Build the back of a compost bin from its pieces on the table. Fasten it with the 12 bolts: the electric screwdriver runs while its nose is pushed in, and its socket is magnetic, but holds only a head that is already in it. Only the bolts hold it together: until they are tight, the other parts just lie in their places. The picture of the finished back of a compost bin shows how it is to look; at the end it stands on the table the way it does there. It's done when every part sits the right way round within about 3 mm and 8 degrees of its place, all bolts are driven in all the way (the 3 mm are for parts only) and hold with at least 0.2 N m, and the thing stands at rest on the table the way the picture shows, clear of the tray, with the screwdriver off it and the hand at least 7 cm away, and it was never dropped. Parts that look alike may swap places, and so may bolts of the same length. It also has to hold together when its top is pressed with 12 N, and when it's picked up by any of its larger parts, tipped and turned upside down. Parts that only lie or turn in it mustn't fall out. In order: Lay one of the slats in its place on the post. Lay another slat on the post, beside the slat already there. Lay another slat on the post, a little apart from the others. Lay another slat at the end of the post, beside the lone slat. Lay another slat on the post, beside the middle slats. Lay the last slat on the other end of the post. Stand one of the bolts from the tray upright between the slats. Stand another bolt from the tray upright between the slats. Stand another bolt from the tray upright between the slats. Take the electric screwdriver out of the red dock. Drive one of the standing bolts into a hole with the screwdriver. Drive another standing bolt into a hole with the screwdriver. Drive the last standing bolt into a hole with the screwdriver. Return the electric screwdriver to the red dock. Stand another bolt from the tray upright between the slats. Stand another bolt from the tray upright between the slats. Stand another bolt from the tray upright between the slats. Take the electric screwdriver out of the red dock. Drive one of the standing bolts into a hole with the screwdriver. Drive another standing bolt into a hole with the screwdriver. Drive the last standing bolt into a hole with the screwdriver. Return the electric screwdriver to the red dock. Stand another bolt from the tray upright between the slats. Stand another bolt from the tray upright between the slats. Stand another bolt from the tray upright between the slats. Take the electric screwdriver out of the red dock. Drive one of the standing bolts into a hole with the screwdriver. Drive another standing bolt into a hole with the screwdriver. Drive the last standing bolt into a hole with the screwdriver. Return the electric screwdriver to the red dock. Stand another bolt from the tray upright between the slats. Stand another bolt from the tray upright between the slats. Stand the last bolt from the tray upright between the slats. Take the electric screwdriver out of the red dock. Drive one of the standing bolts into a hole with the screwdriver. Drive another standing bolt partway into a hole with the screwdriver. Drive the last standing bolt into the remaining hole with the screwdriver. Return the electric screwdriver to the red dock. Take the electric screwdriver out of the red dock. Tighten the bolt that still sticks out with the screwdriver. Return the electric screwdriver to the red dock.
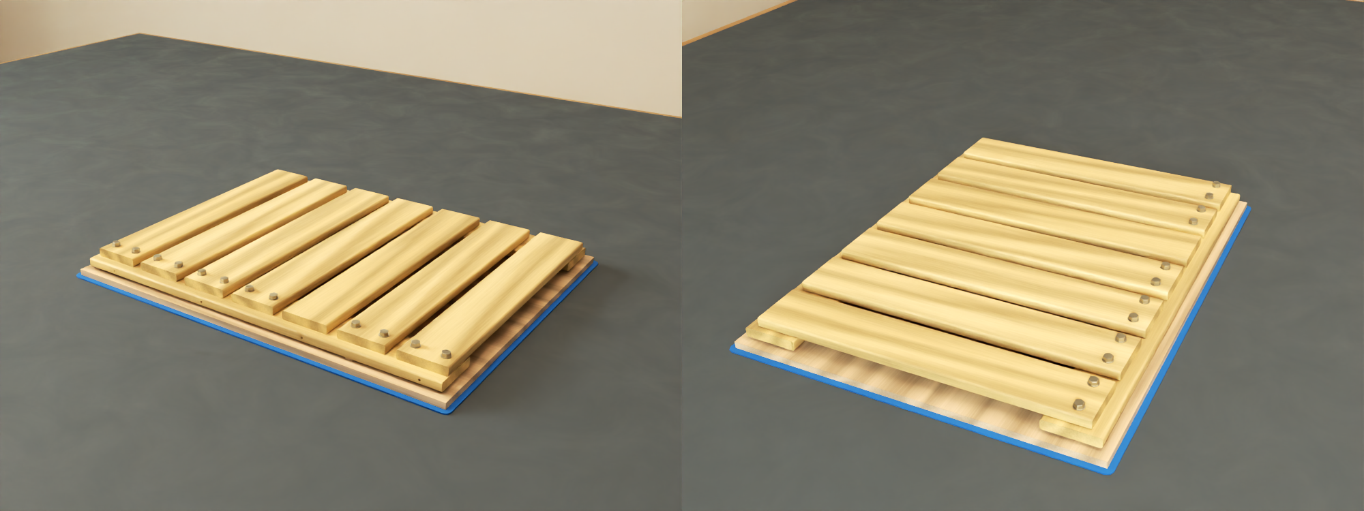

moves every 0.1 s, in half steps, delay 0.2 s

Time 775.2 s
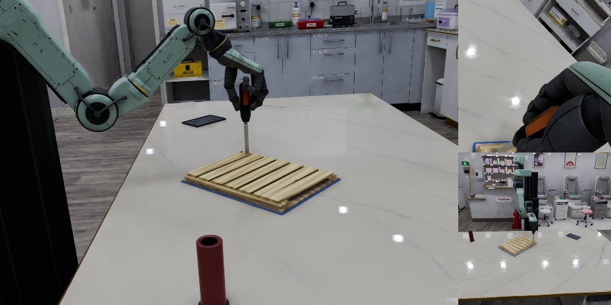C519 R505570567497600499596503527019t522536648i530573649m508576649r486551567e411562535

hold
hold
hold
hold
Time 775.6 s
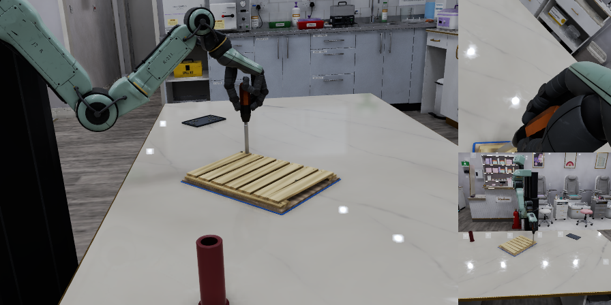C519 R505570567497600499596503527019t520537648i532573649m508577649r486551567e411562535

hold
hold
hold
Rt504538484
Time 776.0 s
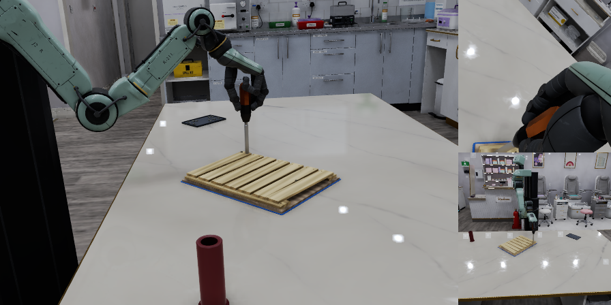C519 R505570567498600499596502527019t519537648i532572649m509577649r486551567e411562535

hold
hold
Ri496484494
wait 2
Rt505538484
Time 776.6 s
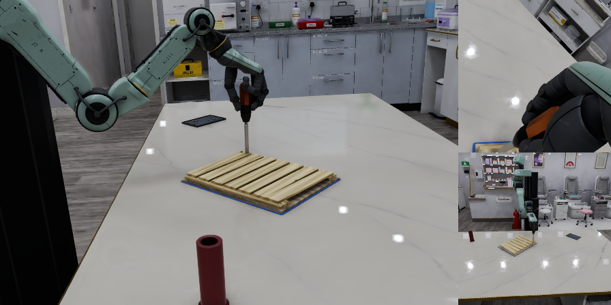C519 R505570567498600499596502527019t519537648i531573649m508577649r486551567e411562535

hold
hold
hold
hold
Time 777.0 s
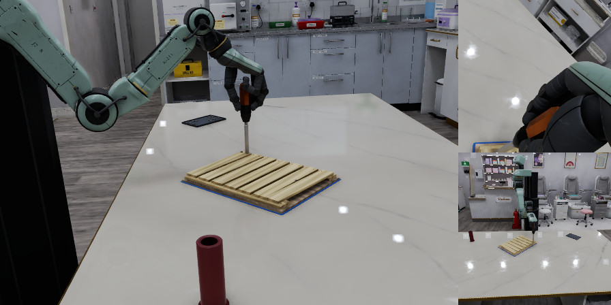C519 R505570567498600499596502527019t519537648i531573649m508577649r486551567e411562535

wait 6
Rt505538484
hold
hold
R499508498
